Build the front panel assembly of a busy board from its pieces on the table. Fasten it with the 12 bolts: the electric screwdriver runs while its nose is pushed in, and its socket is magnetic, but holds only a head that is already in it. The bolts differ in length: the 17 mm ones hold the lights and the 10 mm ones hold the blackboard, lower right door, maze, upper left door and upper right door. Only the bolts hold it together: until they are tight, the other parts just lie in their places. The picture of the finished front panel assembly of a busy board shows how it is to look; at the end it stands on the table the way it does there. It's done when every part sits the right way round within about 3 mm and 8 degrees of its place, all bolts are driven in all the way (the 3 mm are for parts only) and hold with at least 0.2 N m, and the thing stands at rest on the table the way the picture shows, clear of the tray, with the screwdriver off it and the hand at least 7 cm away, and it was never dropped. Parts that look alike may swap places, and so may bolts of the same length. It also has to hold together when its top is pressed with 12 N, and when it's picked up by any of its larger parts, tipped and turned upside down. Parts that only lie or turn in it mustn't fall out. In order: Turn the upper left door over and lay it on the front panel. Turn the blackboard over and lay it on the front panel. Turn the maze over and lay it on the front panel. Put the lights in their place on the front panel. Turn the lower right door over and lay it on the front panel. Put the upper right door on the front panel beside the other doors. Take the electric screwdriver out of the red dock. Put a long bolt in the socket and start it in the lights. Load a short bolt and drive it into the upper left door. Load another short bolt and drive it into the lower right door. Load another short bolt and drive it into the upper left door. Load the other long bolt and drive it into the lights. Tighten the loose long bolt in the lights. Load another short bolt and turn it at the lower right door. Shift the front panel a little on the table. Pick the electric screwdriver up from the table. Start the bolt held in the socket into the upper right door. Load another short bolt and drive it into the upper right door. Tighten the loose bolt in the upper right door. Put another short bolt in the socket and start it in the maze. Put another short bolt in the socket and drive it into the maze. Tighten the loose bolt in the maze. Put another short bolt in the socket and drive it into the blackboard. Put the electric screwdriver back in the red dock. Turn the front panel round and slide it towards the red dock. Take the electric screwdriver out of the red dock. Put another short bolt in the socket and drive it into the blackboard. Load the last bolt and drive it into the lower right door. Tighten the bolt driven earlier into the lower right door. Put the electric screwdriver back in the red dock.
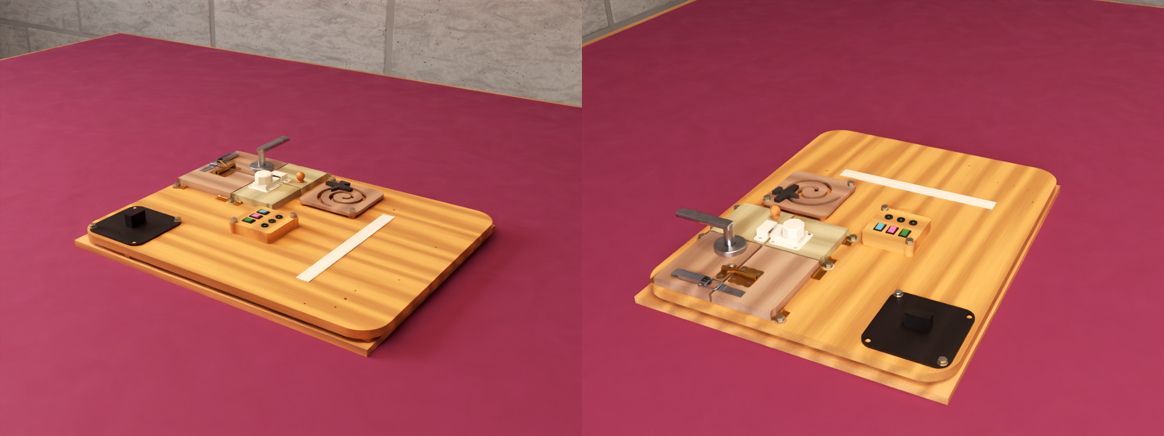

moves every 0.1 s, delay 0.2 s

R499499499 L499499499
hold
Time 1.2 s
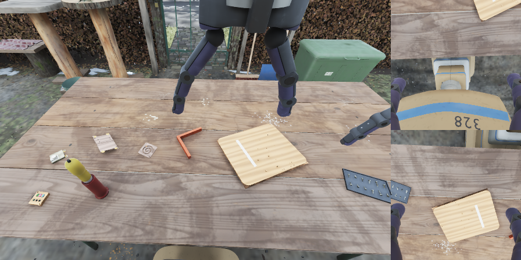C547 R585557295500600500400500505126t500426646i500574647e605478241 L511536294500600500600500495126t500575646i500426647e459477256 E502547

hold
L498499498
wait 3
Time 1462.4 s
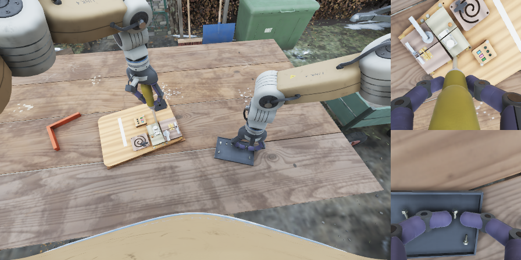C557 R549648321506600497597493477010t500486629i500513631e580542303 L458610351497600498402497519022t500519645i500480646e436527305 E500557

R500492499t500500501
R500490499t500501500
R500491499
Ri500501500
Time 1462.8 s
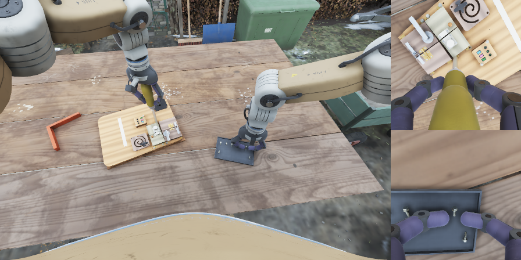C557 R549647321506600498597493477013t500484630i500513631e580541303 L458610351497600498402497519022t500519645i500480646e436527305 E500557

Li500543473
hold
hold
hold
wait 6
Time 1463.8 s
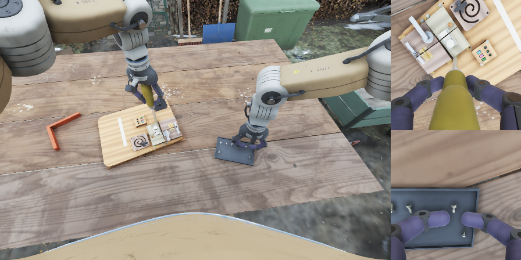C557 R549644321507600497597493477013t500485630i500514631e581539303 L458610351497600498402497519022t500519645i500480646e436527305 E500557

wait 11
R500501499501499500500
R501503500501497500500
R501504500500497500500
R500503499500498500500
R499502498
R500501498500499500500
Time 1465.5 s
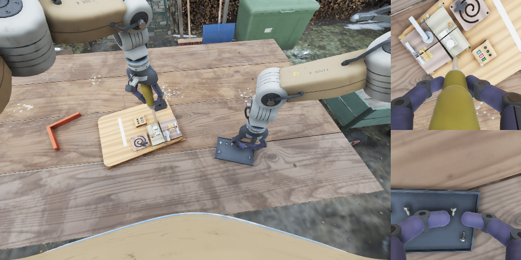C557 R549646321507600498598493480013t500485630i500514631e581540303 L458610351497600498402497519022t500519645i500480646e436527305 E500557

R500501499
R500501499
R499502499
R500502499e499507499
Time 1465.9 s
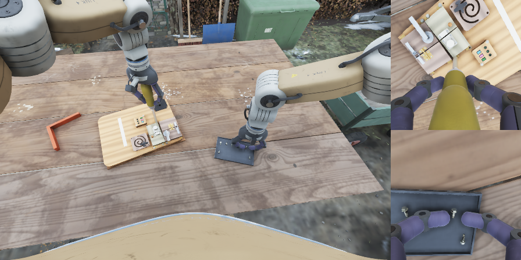C557 R549647321507600498598493481013t500485630i500514631e580541303 L458610351497600498402497519022t500519645i500480646e436527305 E500557

R500498499
hold
hold
hold
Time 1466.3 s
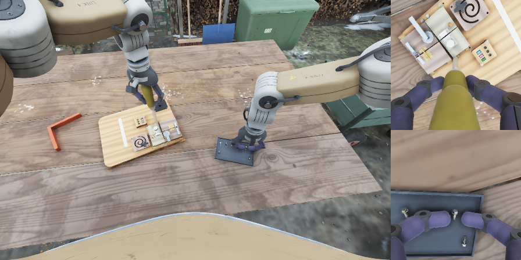C557 R549649321506600498598493481012t500486630i500514631e580543303 L458611351497600498402497519022t500519645i500480646e437528305 E500557

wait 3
Rt500501500i500499499
R500501499t500502499i500496498
R500502499i500495498
R501502498t500502499
R501501498i500497499
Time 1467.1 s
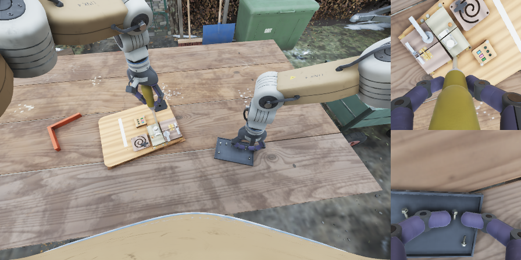C557 R549649321506600498598493481010t500486629i500513630e580543303 L458611351497600498402497519022t500519645i500480646e437527305 E500557

Rt500502500i500498499 Lt500471486
Rt500501501i500499500
Rt500501501i500498500
Rt500501501 Lt500471485
hold
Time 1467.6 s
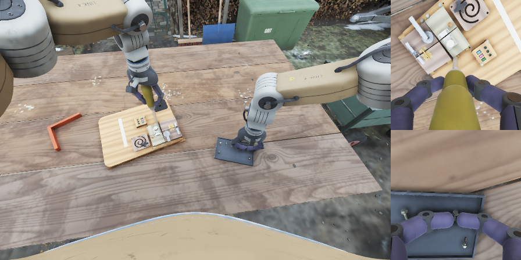C557 R549649321506600498598494481002t500490627i500509628e580544303 L458611351497600498402497519022t500519645i500481646e437527305 E500557

Rt500501501i500498500
Rt500501501
hold
Rt500501501i500498499
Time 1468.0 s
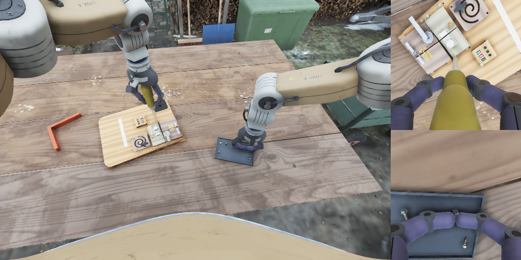C557 R549649321506600498598494481000t500491627i500507628e580544303 L458611351497600498402497519022t500519645i500481646e437527305 E500557

hold
Rt500501501
hold
hold
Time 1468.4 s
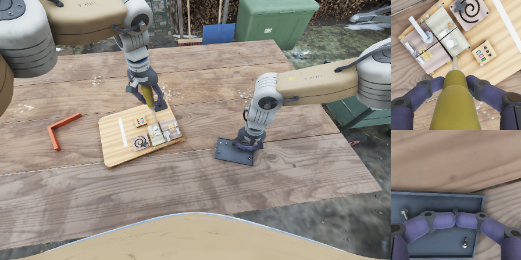C557 R549649321506600498598494481000t500492627i500507629e580544303 L458611351497600498402497519022t500519645i500481646e437527305 E500557

hold
hold
Rt500502500i500496499
R501498499t500503500i500495498
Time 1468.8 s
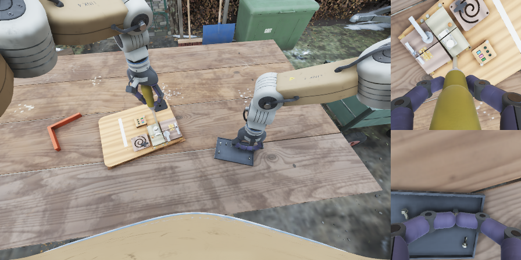C557 R549649321506600498598494481000t500492628i500507629e580544303 L458611351497600498402497519022t500519645i500481646e437527305 E500557

R501496499t500503499
R501492499t500504499i500494497
R500489499t500504498i500494497
R500487498
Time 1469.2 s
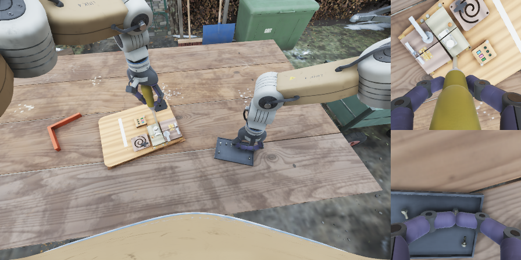C557 R549649321506600498598493481000t500492629i500506629e580543303 L458611351497600498402497519022t500519645i500481646e437527305 E500557

R500486499i500493496
R501490499
hold
R500498499
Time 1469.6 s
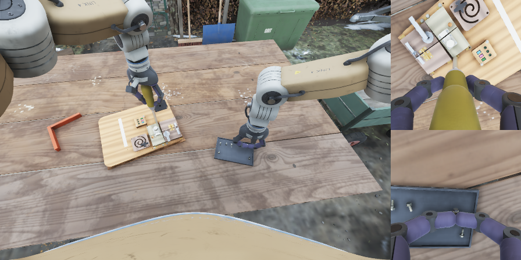C557 R549644321506600498598493481000t500493629i500506630e582540303 L458611351497600498402497519022t500519645i500481646e437527305 E500557

hold
hold
hold
Rt500504498
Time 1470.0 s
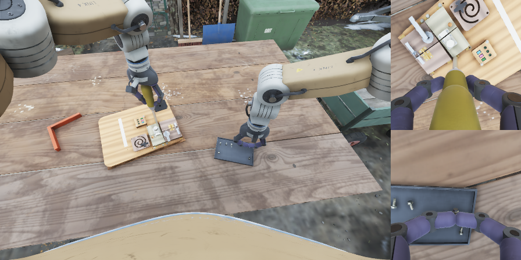C557 R549643321507600498598493481000t500493629i500506630e582540303 L458611351497600498402497519022t500519645i500481646e437527305 E500557

hold
hold
Rt500503499i500497499
hold
Ri500496498
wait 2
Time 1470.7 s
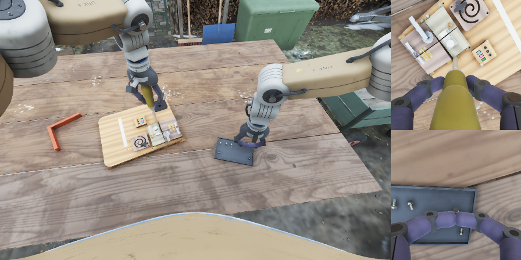C557 R549643321507600498598493481000t500493629i500506630e582540303 L458611351497600498402497519022t500519645i500481646e437527305 E500557

hold
hold
Rt500503498
hold
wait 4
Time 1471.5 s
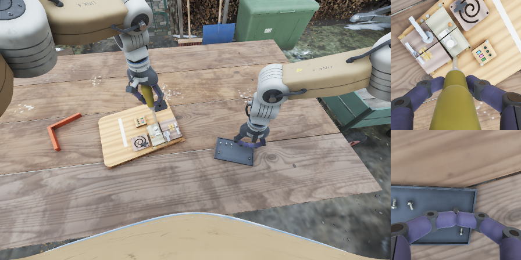C557 R549643321507600498598493481000t500494629i500506630e582540303 L458611351497600498402497519022t500519645i500481646e437527305 E500557

hold
hold
hold
hold
hold
hold
hold
hold
hold
hold
hold
Ri500496499
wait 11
Rt500504497
hold
hold
hold
hold
